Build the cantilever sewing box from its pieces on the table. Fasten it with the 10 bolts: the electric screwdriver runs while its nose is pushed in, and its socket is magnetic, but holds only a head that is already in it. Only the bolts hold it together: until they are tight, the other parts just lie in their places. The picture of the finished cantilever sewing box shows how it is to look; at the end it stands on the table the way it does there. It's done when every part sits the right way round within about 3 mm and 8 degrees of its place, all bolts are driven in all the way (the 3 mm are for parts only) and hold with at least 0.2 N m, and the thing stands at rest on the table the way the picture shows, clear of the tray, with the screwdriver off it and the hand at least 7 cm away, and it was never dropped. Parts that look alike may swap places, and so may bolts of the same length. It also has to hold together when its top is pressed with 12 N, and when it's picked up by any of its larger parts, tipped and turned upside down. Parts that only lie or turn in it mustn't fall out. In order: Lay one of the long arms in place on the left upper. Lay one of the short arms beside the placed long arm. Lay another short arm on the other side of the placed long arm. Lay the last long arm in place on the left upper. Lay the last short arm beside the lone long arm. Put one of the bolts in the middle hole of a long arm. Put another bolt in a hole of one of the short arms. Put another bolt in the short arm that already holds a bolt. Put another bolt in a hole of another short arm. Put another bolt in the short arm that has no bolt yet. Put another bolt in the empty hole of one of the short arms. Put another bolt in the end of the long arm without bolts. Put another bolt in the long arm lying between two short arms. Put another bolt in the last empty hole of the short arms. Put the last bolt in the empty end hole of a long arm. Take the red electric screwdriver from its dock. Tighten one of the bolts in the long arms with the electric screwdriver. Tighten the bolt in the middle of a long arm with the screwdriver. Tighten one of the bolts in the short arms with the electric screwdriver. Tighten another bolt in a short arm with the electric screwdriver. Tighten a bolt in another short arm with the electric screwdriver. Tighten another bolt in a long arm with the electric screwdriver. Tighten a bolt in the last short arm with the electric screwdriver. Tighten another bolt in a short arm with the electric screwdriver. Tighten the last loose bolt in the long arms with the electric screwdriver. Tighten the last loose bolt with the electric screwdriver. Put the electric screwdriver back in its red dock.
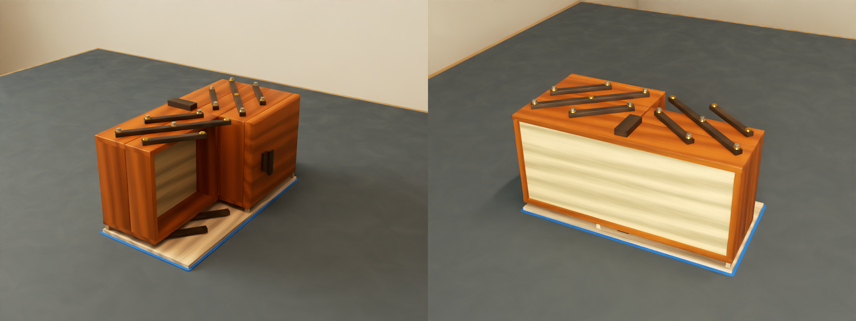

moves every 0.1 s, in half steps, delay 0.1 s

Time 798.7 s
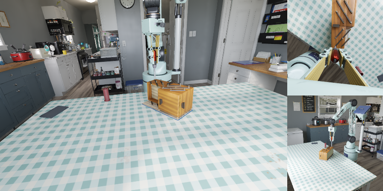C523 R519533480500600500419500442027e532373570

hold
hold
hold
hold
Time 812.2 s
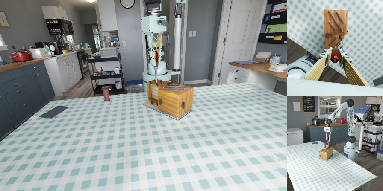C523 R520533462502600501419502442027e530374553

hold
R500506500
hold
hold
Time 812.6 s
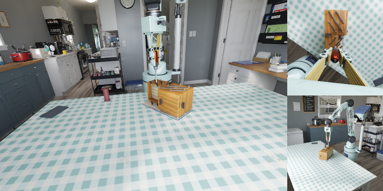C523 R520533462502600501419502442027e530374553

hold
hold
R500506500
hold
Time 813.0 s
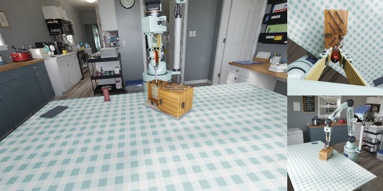C523 R520533462502600501419502442027e530374553

hold
R499506502
hold
R500506500
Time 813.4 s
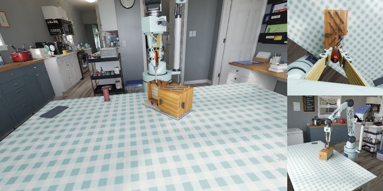C523 R520533462502600500419502442027e530374553

hold
R500506500
hold
R499506502
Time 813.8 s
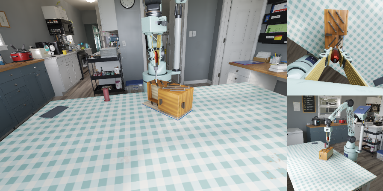C523 R520533462502600500419502442027e530374553

hold
hold
R500506500
hold
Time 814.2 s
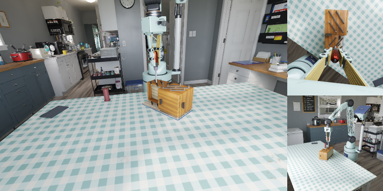C523 R520533462502600500419502441027e530374553

hold
hold
hold
hold
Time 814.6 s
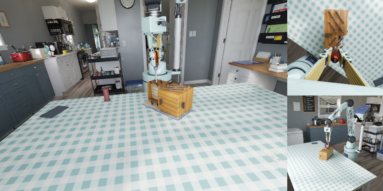C523 R520533462502600501419502442027e530374553

hold
hold
hold
hold
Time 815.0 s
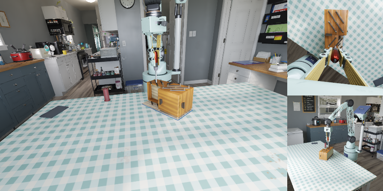C523 R520533462502600501419502442027e530374553

hold
hold
hold
hold
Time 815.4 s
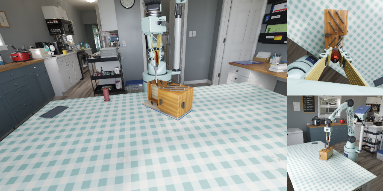C523 R520533462502600501419502442027e530374553

hold
hold
hold
hold
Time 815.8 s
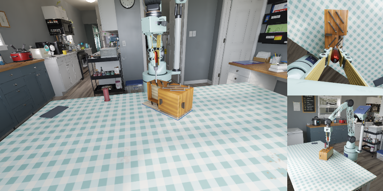C523 R520533462502600501419502442027e530374553

R499504502
R499498502
R499492502
R500488503
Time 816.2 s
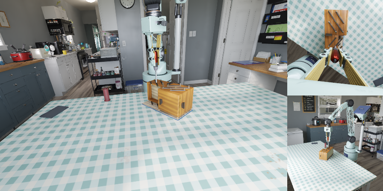C523 R520532462502600500419502442027e530374554

R502480504
R508476513
R519484525
R528492537
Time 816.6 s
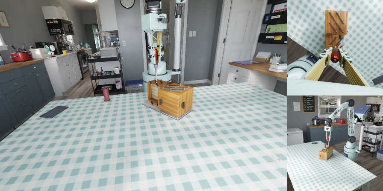C523 R521529464501600500419501442027e531374560

R527500538
R523502531
R513506519
hold
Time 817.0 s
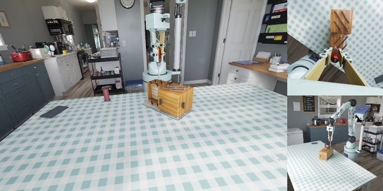C523 R527529472501600500419500442027e532373566

R502502501
hold
hold
hold
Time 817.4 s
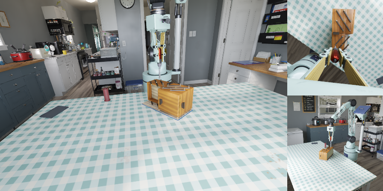C523 R527530472502600500419501442027e532373565

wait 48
R501498498
R503498492
R505498489
R508500489
R506500492
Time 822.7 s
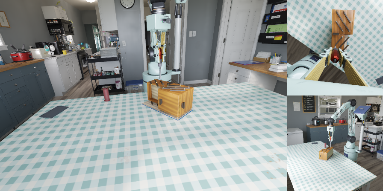C523 R528530470501600501419501442027e532373563

R503500495498500499500
R500498500
hold
hold
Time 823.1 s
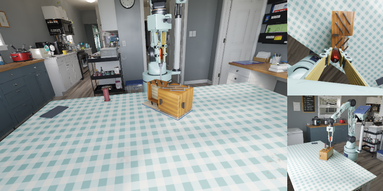C523 R528530469502600500419502442027e532373563

hold
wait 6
R500502500
R500506500
R500508500
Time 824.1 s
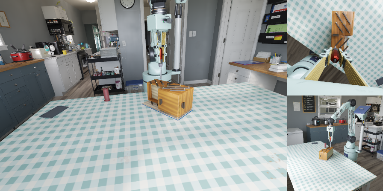C523 R528530469502600500419501442027e532373563

R500504500
R500504500
hold
R501504498
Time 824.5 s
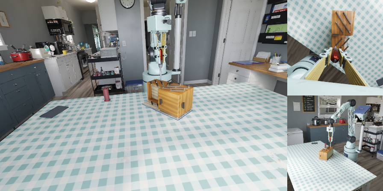C523 R528531469502600500419502442027e532373562

R500506500
hold
R498506499498500499500
R500508500
